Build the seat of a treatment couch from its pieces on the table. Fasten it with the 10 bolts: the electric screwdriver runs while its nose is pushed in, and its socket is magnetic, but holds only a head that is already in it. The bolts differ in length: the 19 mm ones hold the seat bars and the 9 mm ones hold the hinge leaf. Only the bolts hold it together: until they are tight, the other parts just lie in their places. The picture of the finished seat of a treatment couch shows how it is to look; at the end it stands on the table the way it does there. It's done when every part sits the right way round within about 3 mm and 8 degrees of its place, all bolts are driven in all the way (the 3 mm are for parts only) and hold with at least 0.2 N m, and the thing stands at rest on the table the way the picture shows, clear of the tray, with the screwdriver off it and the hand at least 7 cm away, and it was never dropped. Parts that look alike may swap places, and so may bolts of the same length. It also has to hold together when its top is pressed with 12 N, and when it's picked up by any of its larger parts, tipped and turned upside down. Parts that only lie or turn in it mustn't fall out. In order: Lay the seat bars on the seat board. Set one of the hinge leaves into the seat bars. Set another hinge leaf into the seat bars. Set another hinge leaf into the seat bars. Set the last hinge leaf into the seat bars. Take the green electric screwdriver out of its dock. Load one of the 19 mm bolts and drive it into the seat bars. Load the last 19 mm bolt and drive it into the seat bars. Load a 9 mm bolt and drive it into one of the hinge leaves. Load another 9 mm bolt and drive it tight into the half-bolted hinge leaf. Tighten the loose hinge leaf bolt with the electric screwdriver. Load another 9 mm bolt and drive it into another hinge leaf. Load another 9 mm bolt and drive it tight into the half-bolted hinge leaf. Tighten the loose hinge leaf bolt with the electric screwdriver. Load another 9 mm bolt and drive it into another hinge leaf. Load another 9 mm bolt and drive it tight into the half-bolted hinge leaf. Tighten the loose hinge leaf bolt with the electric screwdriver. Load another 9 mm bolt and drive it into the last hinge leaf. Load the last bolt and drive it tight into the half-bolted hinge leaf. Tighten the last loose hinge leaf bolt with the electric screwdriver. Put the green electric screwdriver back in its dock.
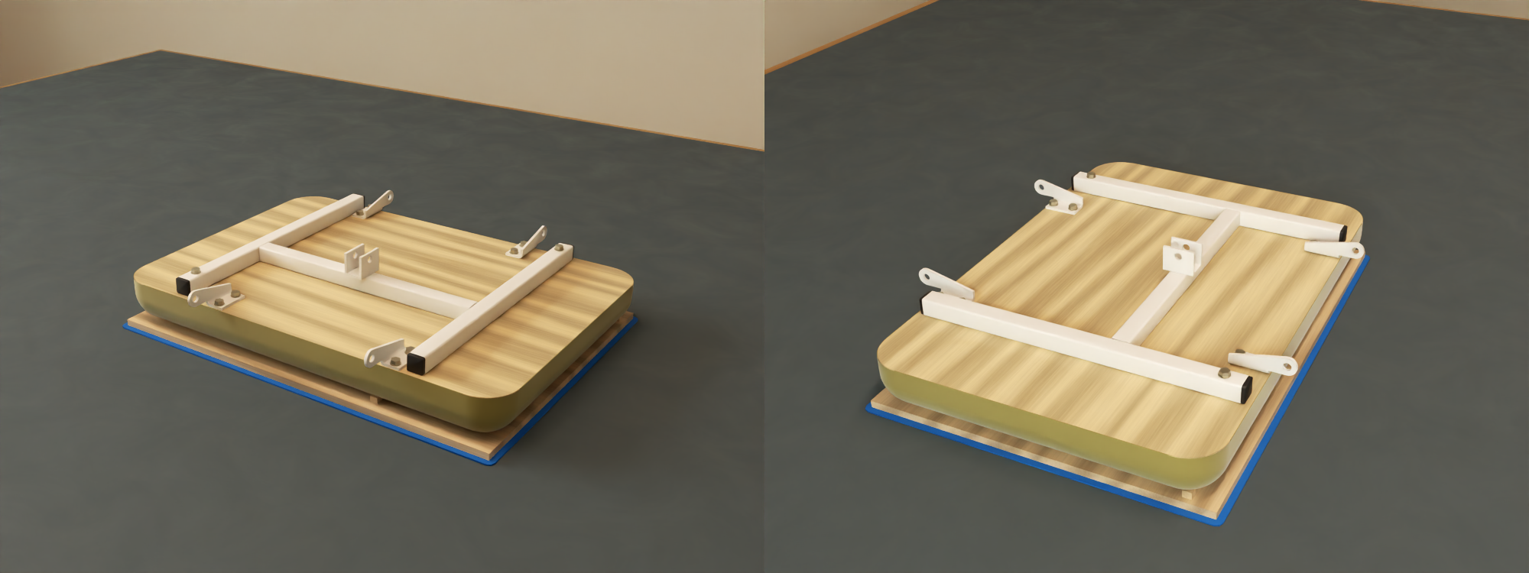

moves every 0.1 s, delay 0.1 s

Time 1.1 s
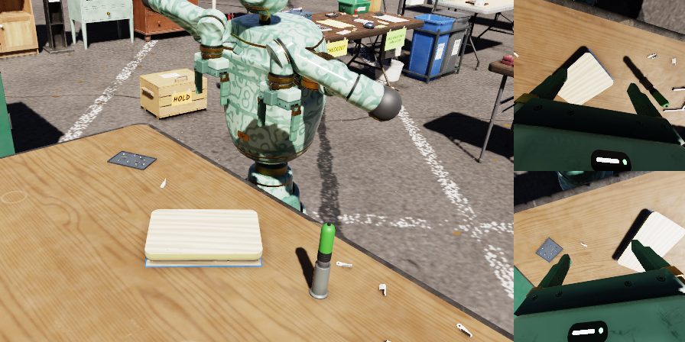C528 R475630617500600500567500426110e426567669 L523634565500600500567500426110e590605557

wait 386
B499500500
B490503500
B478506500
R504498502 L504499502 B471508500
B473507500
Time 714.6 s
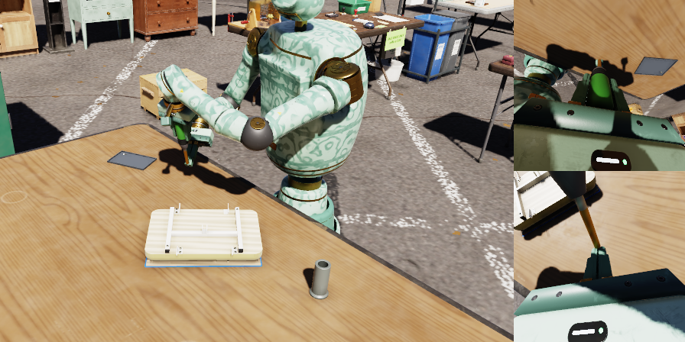C528 R457692622484567428403503524001e485675729 L454661610508593537411490544033e510630555

hold
hold
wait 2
R500500500500500501514
R500500500500500500513
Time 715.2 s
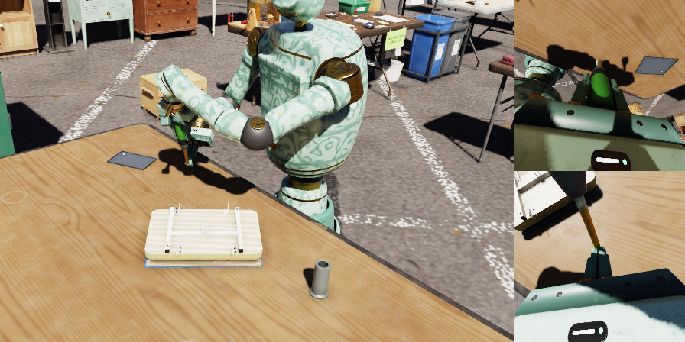C528 R457692622484567428403502524001e485675729 L454661610508593537411490545033e510630555

R501500500
hold
R501498501 L501498500
R503493507 L503493495499500500500
R503486515 L507488488497499500500
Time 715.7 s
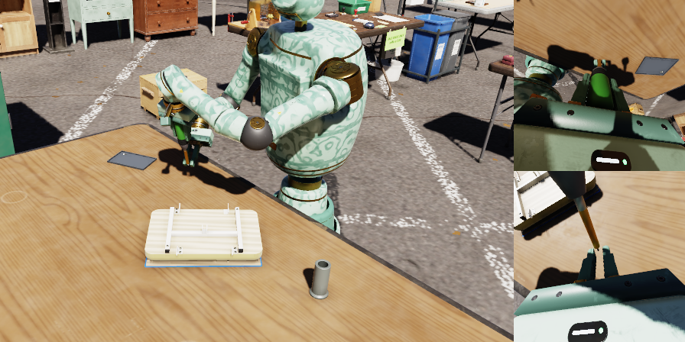C528 R457692622484567428403503524014e485675729 L454661610508593537411490545033e510630555

R496483525502503496500 L517491479494496500500
R485485531505507491500e484483519 L528498471491494500500
R472493532509511487500 L535502465490494500500
R462502530511515484500 L537503463489494500500
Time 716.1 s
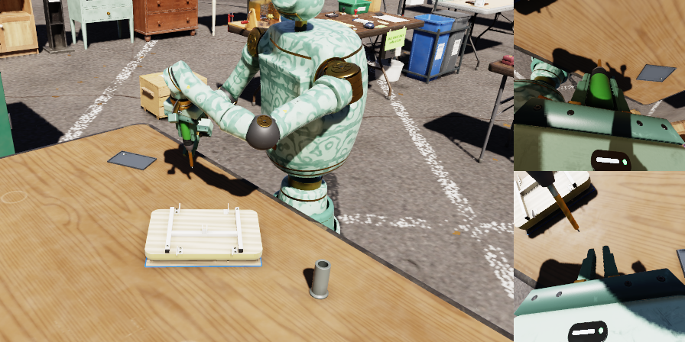C528 R454686631485570431404507528014e481670736 L461658602506595529409493541033e515626547

R457506529513518482500e472482500 L537503463489493500500e532493470
R456506529513519483500 L537503463489492500500
R456506529513520484500 L537503463489493501500
R457505528513520486500 L535502464489493501500
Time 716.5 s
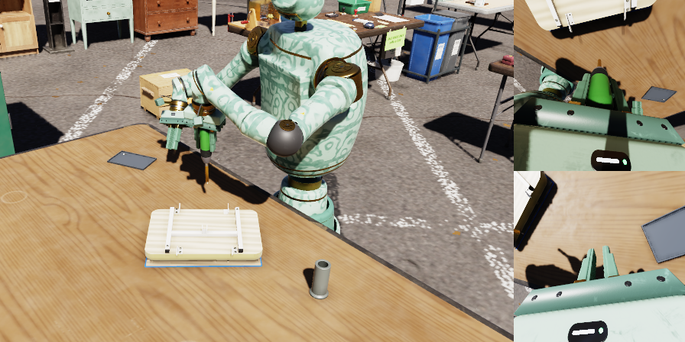C528 R437688644489584447418522553014e470662737 L476660586503599514405498532033e528624534

R457505528514521487500 L530503470491494501500
R457505527514522488500 L524504476493496500500
R457508527515522490500e479486482 L516506483496498500500
R457511527515522491500 L509507489
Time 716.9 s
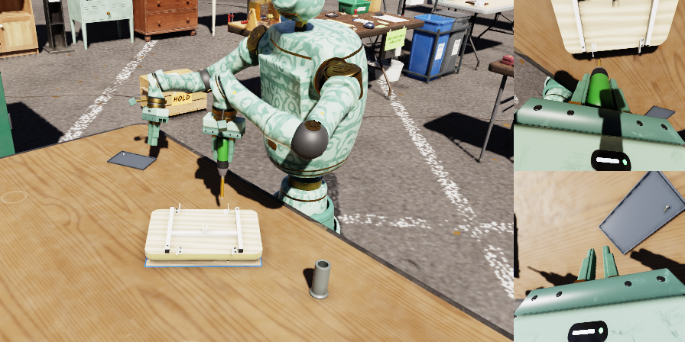C528 R419690655493594467443523579014e460654734 L488662573500600501403500525033e542620526

R460516526515522492500 L505505495
R462519525515522494500
R469520521513520496500
R476519517511516498500
